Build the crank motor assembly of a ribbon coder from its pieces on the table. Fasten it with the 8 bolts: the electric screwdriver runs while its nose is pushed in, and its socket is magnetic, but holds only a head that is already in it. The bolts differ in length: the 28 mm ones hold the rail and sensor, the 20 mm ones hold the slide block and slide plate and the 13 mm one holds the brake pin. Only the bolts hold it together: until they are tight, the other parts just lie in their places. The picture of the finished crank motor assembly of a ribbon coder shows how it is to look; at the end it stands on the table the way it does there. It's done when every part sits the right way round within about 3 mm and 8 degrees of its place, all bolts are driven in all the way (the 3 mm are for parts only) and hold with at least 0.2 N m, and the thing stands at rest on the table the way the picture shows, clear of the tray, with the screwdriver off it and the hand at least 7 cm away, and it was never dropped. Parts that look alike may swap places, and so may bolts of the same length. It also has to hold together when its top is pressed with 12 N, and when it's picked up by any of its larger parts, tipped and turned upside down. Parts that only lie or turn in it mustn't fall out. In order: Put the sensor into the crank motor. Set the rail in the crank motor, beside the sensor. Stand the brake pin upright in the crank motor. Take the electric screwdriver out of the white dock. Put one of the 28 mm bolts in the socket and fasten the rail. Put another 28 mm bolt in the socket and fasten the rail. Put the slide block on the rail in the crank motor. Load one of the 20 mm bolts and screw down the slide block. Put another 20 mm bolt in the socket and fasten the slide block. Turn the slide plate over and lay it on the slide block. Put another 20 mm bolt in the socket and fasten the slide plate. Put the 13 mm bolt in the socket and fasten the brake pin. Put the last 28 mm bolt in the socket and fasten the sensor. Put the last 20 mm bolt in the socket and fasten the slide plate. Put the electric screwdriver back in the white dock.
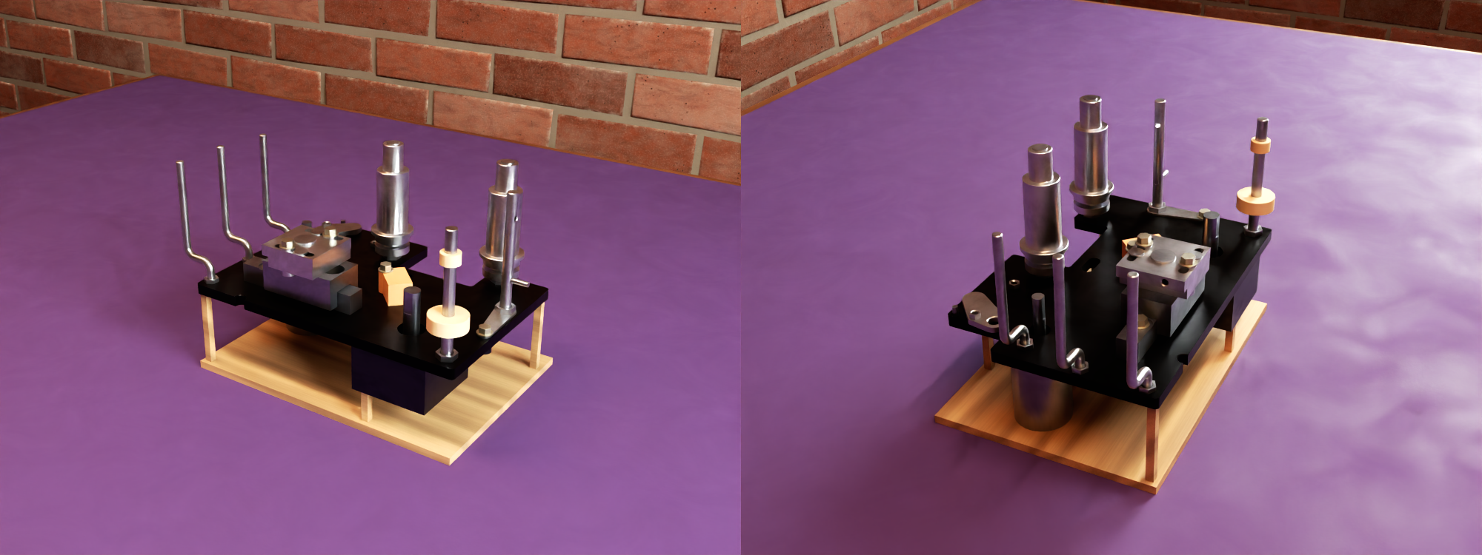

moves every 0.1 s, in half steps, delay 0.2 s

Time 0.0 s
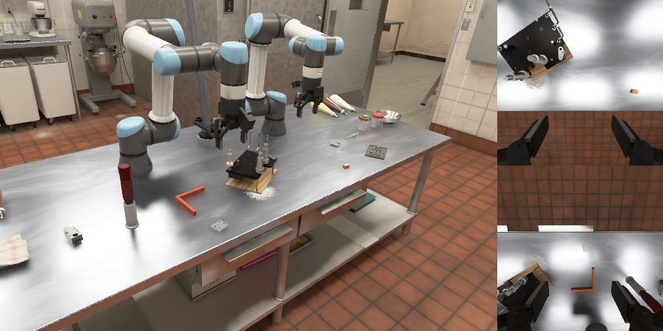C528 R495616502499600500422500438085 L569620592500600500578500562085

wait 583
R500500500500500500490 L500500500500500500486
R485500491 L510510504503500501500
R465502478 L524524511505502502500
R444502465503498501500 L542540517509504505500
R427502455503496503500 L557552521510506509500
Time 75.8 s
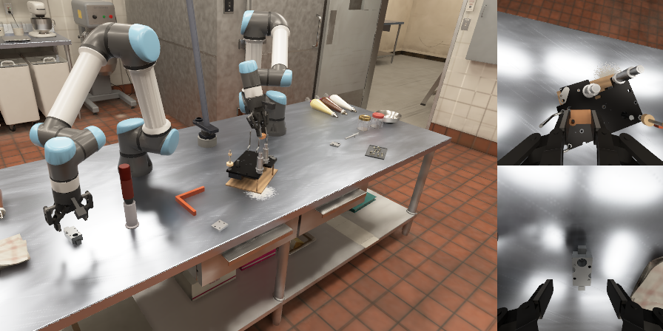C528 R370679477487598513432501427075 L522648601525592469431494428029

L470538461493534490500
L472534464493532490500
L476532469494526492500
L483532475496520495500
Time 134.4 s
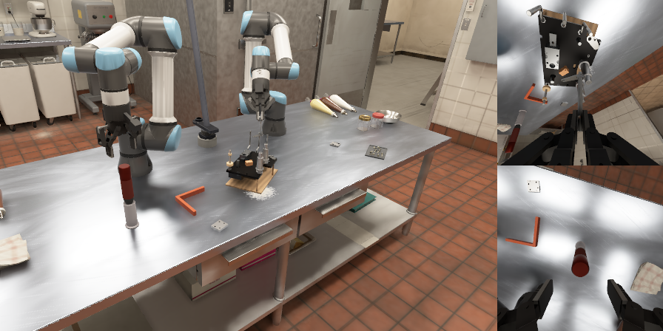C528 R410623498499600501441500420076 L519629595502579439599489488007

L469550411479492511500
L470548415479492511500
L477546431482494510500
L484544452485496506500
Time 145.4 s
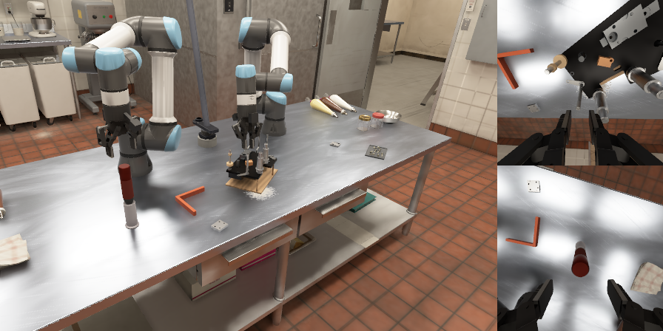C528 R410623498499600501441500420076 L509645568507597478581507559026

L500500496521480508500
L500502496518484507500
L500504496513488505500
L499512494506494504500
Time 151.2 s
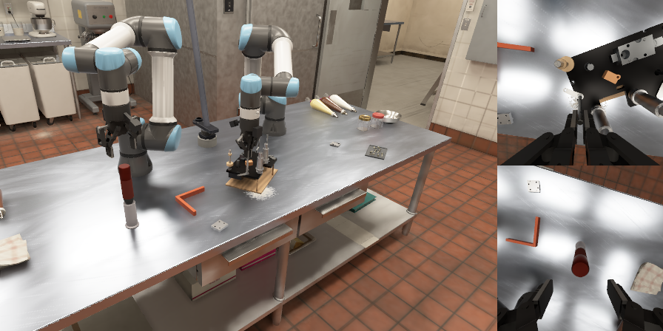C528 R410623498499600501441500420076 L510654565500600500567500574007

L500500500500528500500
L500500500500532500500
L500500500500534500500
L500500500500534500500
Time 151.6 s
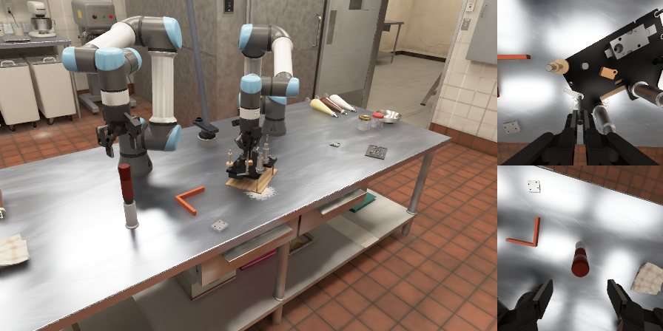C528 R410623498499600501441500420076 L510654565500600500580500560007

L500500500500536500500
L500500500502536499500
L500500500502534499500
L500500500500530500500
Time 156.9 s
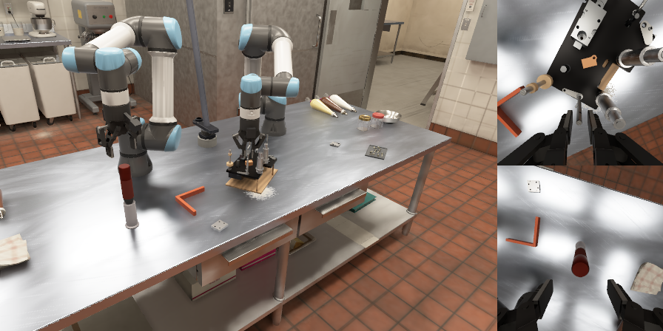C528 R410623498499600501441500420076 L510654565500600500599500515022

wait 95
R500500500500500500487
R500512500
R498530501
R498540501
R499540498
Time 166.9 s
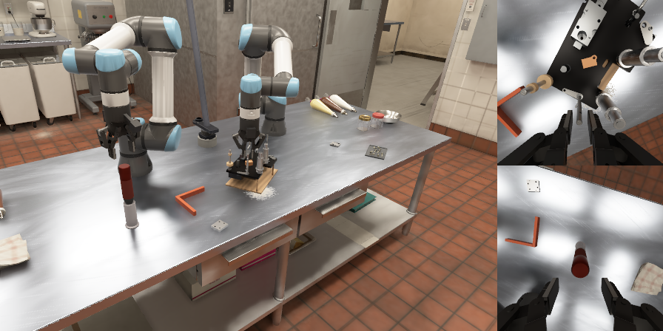C528 R410626498499600501441500420063 L510654565500600500599500515022

R499540498
R498538501
R498532501
R498532501
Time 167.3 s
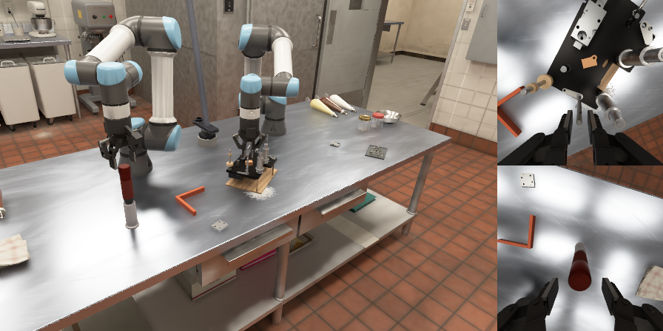C528 R410635498499600501441500420063 L510654565500600500599500515022

R499528503
R501524502
R500512500
hold
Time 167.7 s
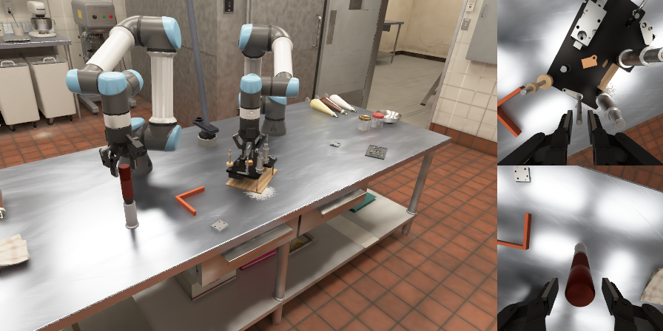C528 R410641498499600501441500420063 L510654565500600500599500515022

R500500500
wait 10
R500500500500500500460
R500500500500500500460
R500500500500500500460
hold
hold
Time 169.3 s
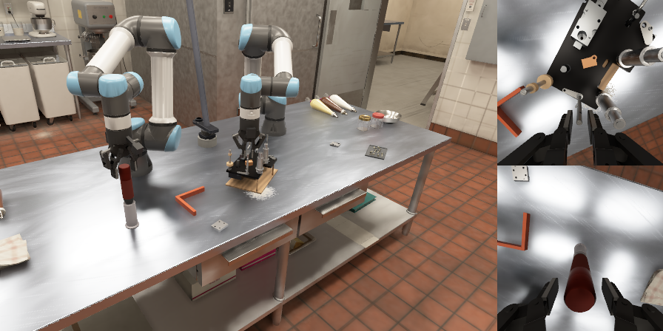C528 R410641498499600501441500420063 L510654565500600500599500515022

R500500500500500500460
R500502500500500500464
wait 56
R500486500 L502484499
R503466501 L505464502500500500512
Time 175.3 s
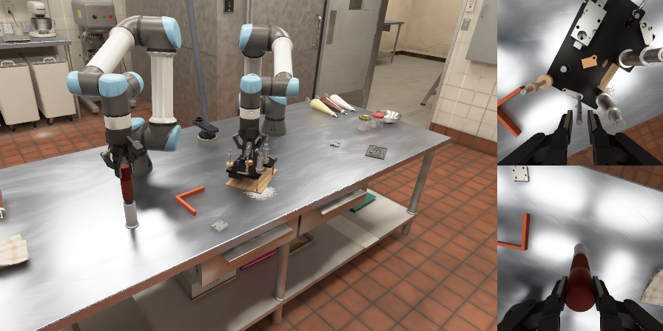C528 R410641498499600500441500420036 L510654565500600500599500515022

R503440501 L521450513500494500500
R501426497 L540450527500488500500
R499422498 L560464540499478498500
R501422497 L576484550500470496500
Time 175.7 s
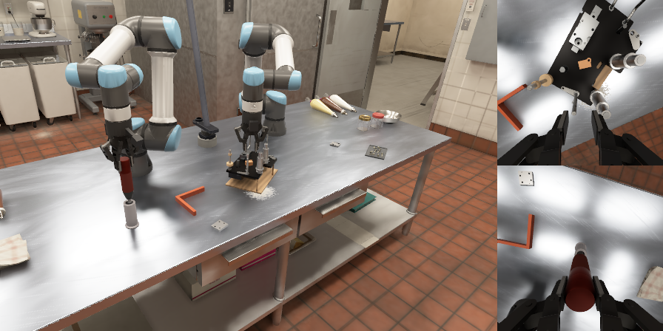C528 R410631498499600501441500420036 L515644568501600499598500520034

R502422499 L585496553499466494500
R503422501 L589500551499464494500
R512426512 L590500553499464494500
R526434526 L586500555499464494500
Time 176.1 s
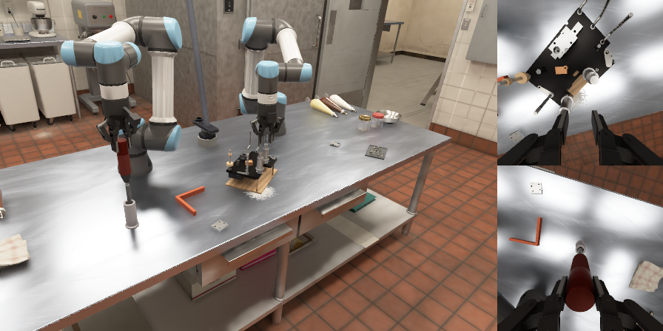C528 R410614498499600501441500420036 L532642579504600499590497543034

R544444542 L587500556499464494500
R558462556 L585504557501464493500
R569472566 L587502556501464493500
R574474571 L586500555499464494500
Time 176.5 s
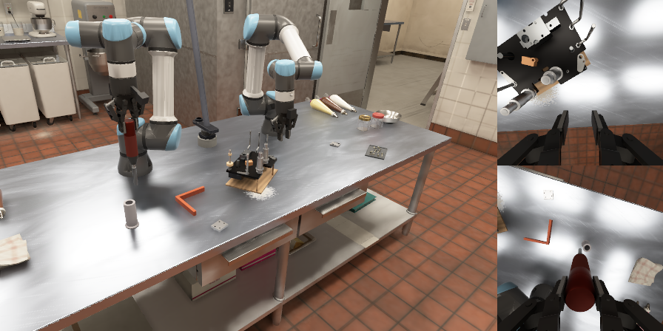C528 R419603507499600500441500420036 L551643592508600500575494566034

R574474573 L588500554499464494500
R573474573 L588502554499464494500
R574474571 L589504556499464494500
R575474570501500497500 L589506556499464494500
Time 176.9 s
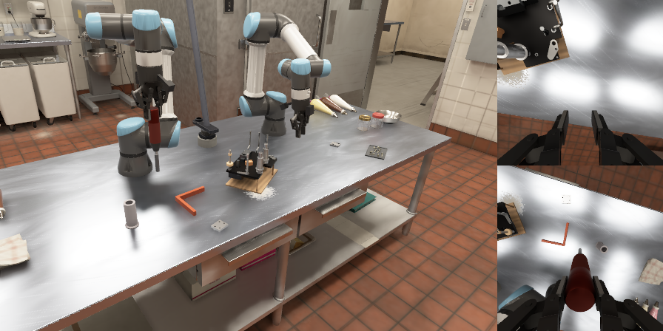C528 R435598523498600500441499420036 L571643604512599502554492584034

R575474568 L588508554501464493500
R574476566 L587512552501464493500
R565480561 L588516549499464494500
R552484550 L586520548499464494500
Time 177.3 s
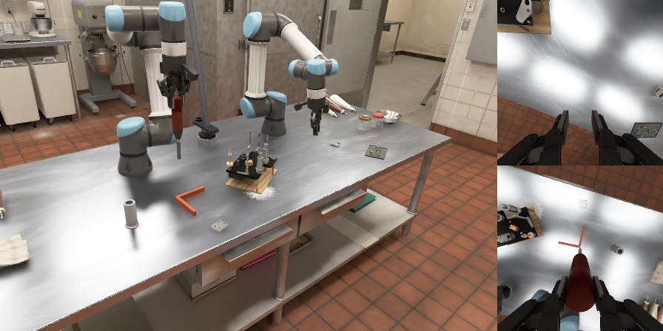C528 R451592538499600500440499420036 L590645616515599505528491596034

R537486536 L585526551499464494500
R525492524 L585530551499464494500
R514494513 L585532551499466494500
L584534549499466494500
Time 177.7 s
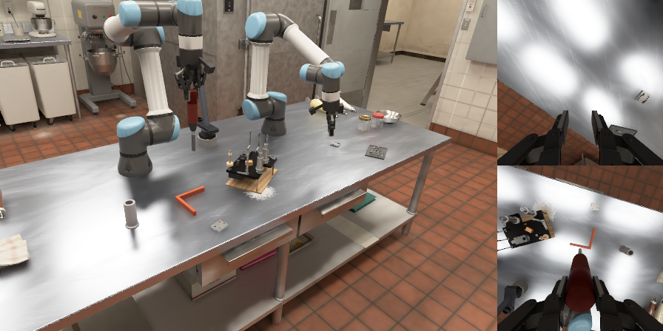C528 R460590546499600500440500420036 L609650627516598509501491600034

L584534549499464494500
L582534550499464494500
L582536550499464494500
L581538548499464494500
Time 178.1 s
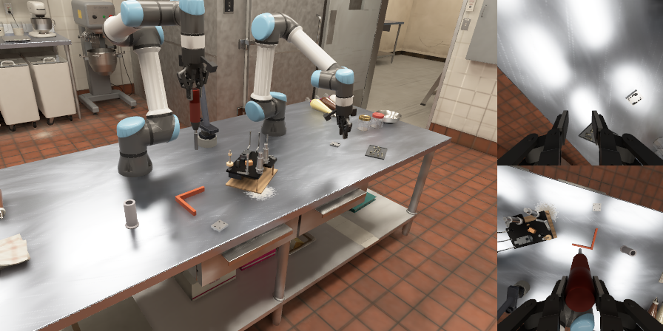C528 R461590547500600500440500420036 L625657637517598512477492597034

L581540548501464493500
L581536552501466491500
L582534554499466492500
L583534552499464494500
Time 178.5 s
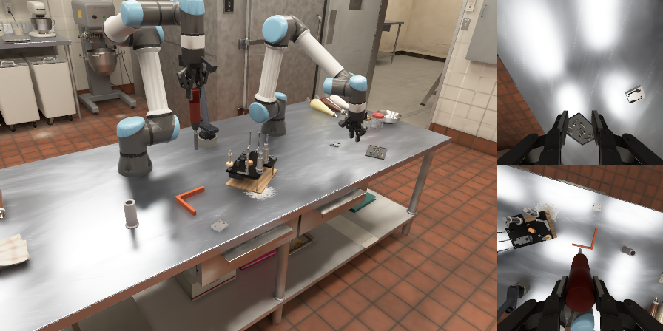C528 R461590547499600500441500420036 L645666649517597517448494585034

L582536550499464494500
L578536550499466494500
L566532544499472494500
L555524533499476494500
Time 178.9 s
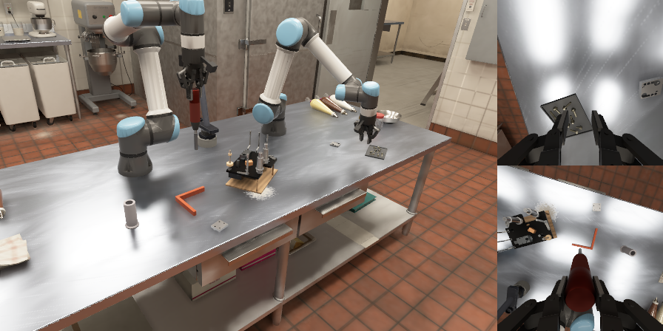C528 R461590547499600500440500420036 L662674661515597521427497568034

L543518525500482496500
L531512517499488498500
L515506509499494498500
L503502503
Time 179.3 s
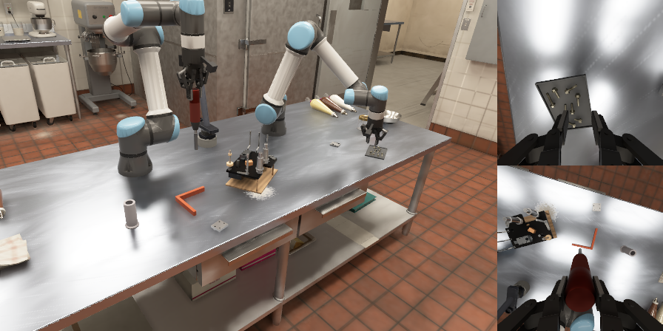C528 R461590547499600500441500420036 L672678666515596523418499558034

hold
hold
hold
hold
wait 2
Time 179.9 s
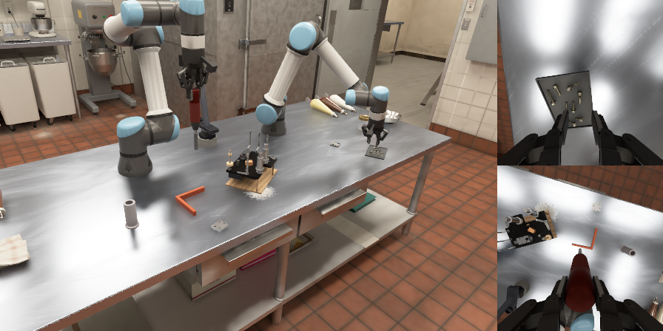C528 R461590547499600500440500420036 L673678667515596523417499556034

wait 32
L502504499500500500477
L503516503
L505530507
L503538507
L502536506
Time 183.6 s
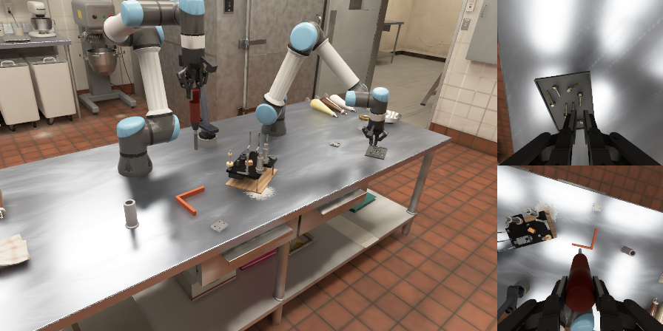C528 R461590547499600500441500420036 L673681667515596523417499556011

L503524503
L503512501
L502506499
L500508500
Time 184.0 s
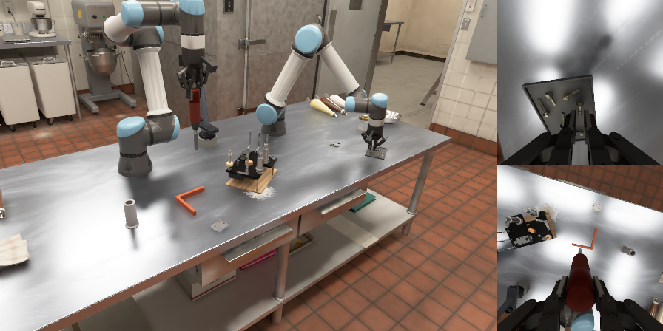C528 R461590547499600500440500420036 L674687668515596523417499556011

hold
L501502502
hold
L498502501500500500497
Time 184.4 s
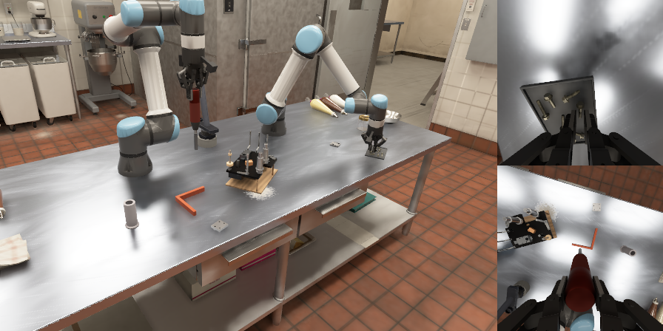C528 R461590547499600500440500420036 L674688668515596523417499556011

L496500495
L497500493
L496500491
L495500493
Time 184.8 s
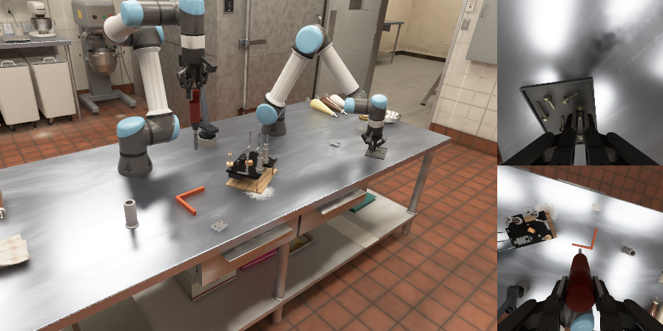C528 R461590547499600500440500420036 L673688668515596523417500557006

hold
L500500500500500500504
L501502502
L502504506
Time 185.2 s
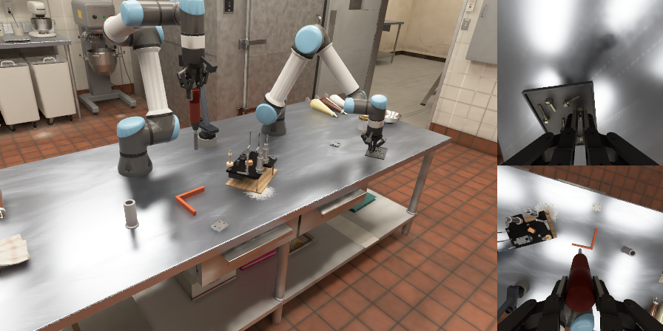C528 R461590547499600500441500420036 L673688667515596523418499557006

L502506504
L501504502
L500502500
hold
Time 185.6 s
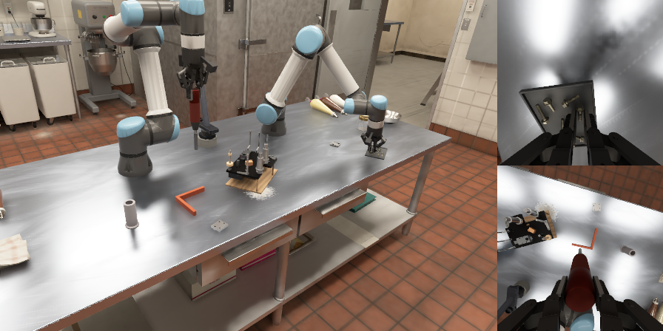C528 R461590547499600500440500420036 L673689668515596523417499557010

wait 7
L500500500500500500489
hold
hold
hold
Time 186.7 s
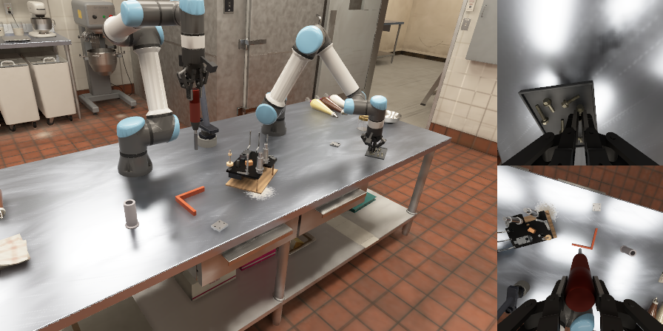C528 R461590547499600500441500420036 L673689668515596523417499557004

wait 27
R503498503 L500496500
R517496514 L496478500
R537496530 L486458497498500501500
R555498548 L465452489492502508500
R572500561 L441456479485502515500
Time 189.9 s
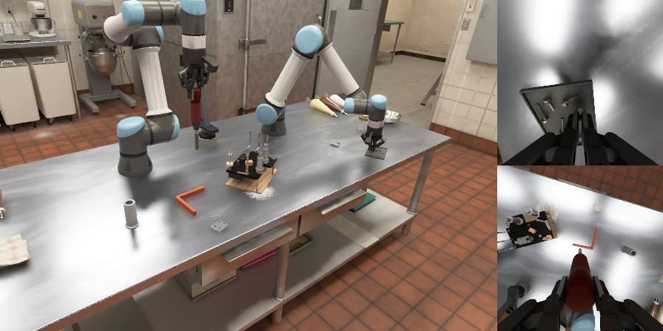C528 R463590549499600500440500420036 L672686668515596523418500557004

R579498568 L421464473479504522500
R582498570502500499500 L409474469474506526500
R582500570 L403480467472506527500
R584500569 L403480467472506527500
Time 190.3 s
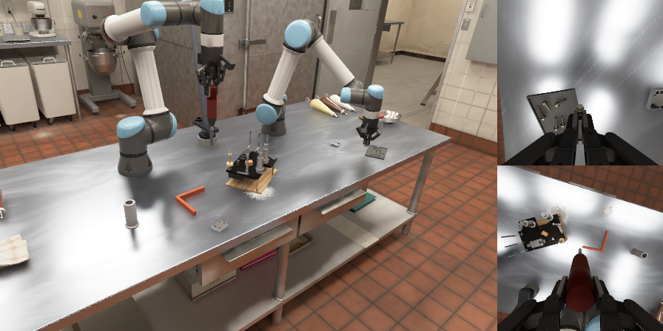C528 R477590560498600500440499420036 L661678664507599513419498558004

R584502569 L402480468472506527500
R584504569 L402482468472506527500
R585504568 L402480468472506527500
R588502569 L401480466473506529500
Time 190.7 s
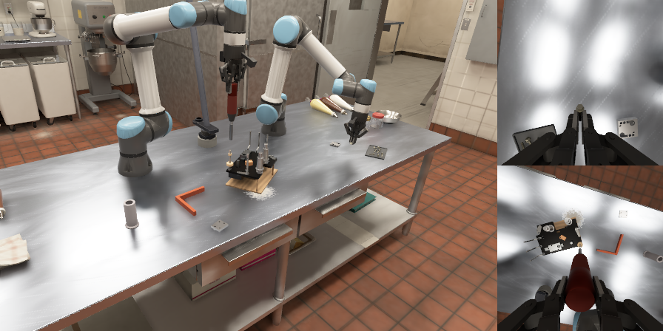C528 R497591578498600500440498420036 L637673656487599491423495563004

R589502571 L401480466471506530500
R588502569504500498500 L404482469471508528500
R585500568 L404480469471508528500
R583500567 L403480467472506527500
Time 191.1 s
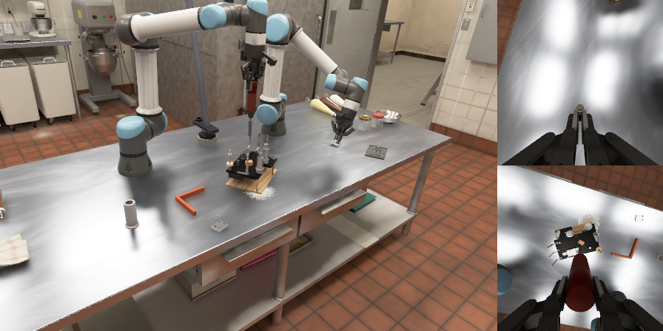C528 R514591591498600499440498420036 L618669649470592475426494567004

R585500566502500499500 L402480468472506527500
R586502565 L401478471472506527500
R586504565 L401478472471506530500
R585506566 L405480471473508529500
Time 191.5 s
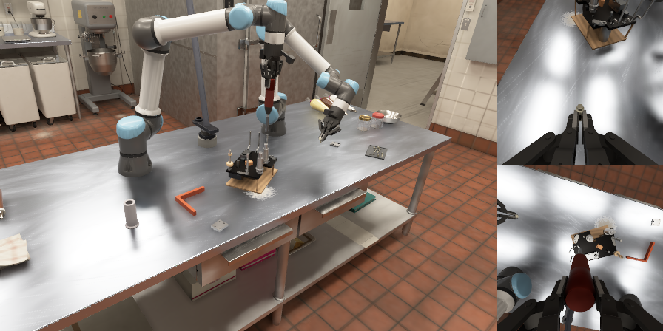C528 R535592608498600501440499420036 L594665642450576458431495572004

R579504562 L408480472472508527500
R572502556 L410480473473506524500
R554508545 L422482475477504523500
R537516532 L436486477480504519500
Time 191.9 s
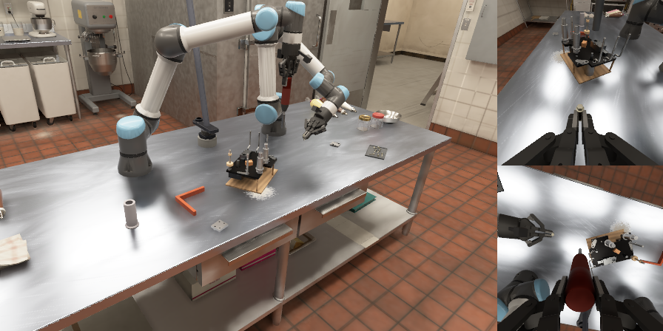C528 R552593622498600501440499420036 L574660635435556448436497576004

R520516516 L454490485487504514500
R509514505 L472494490491502508500
R503508501 L487496495
R500506500501500502500 L496498500499500503500
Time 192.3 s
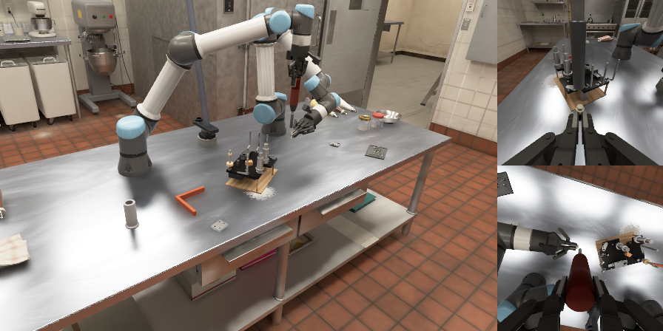C528 R559597628498600501440500420036 L561657631428541444438499578004

R498502501
R500502500
hold
R500498500
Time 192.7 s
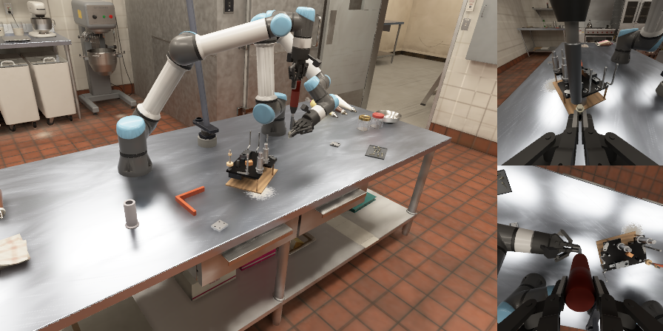C528 R559598628498600501440500420036 L560657631428539443438499578004

hold
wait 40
R496502502
R493508505
R495510504
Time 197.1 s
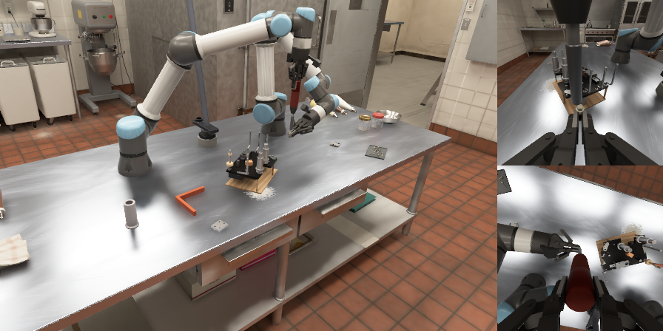C528 R560598628498600501440500420036 L560657631428539443438499578004

R498510501
R500506500
R500504500
R500502500500514500500
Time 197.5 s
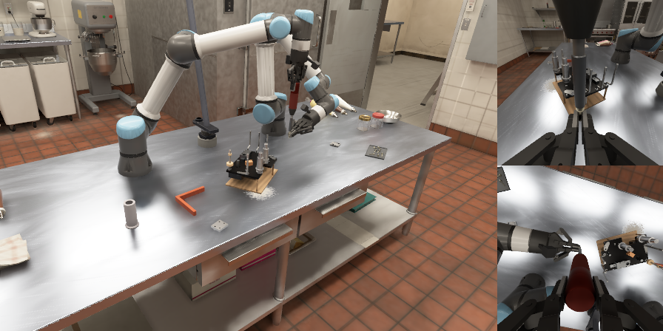C528 R559601628498600501440500420036 L560657631428539443438499578004

R500500500500530500500 L500498500
R500500500500536500500
R498500501500538500500
R498502501500538500500
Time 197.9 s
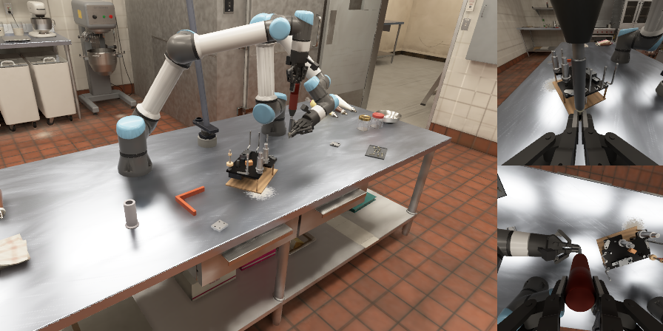C528 R559601628498600501432500427036 L560657631428539443438499578004

R497502499500538500500
R498500501500538500500
R498498501500538500500
R498494501500538500500
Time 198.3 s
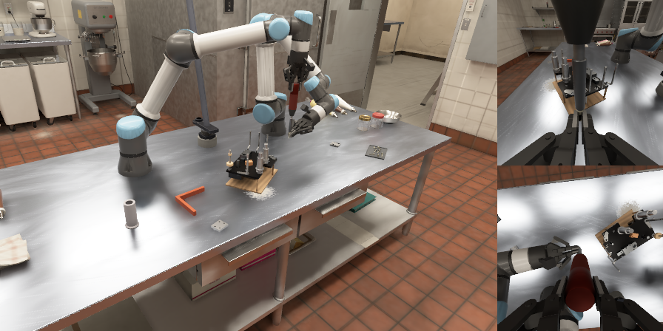C528 R558602628498600502412499453036 L560657631428539443438499578004

R500496500500538500500
R498496501500538500500
R498496501500538500500
R498496501500538500500
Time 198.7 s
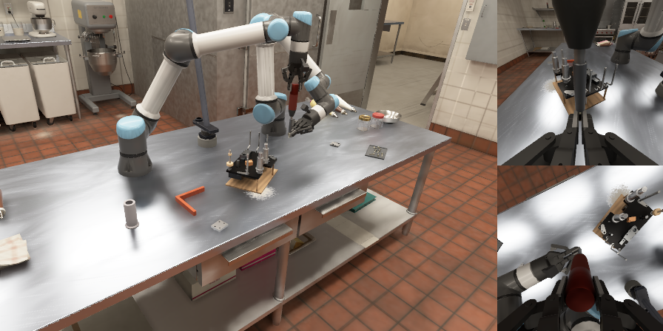C528 R558602629499600502402499480036 L560657631428539443438499578004

R500496500500538500500
R500496500500538500500
R500496500500538500500
R498496501500538500500
